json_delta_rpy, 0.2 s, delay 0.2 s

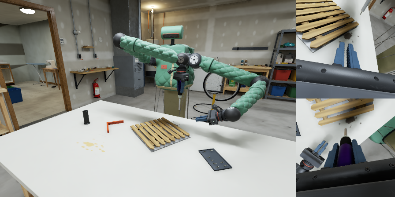R 577 265 285, 0 1 -100, -56 -83 -1, 30. L 598 406 104, -1 -93 -38, -98 -6 17, 8. Base. Camera 1536 539 539, -83 -46 -31, -48 88 0

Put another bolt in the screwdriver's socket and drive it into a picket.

{"right": {"position": {"x": 25.4, "y": -36.9, "z": -7.7}, "rotation": {"roll": 0.2, "pitch": 0.0, "yaw": -0.5}, "grip": 0.18}, "left": {"position": {"x": 41.0, "y": 23.1, "z": -4.1}, "rotation": {"roll": 11.5, "pitch": 4.0, "yaw": 4.6}, "grip": 0.08}}
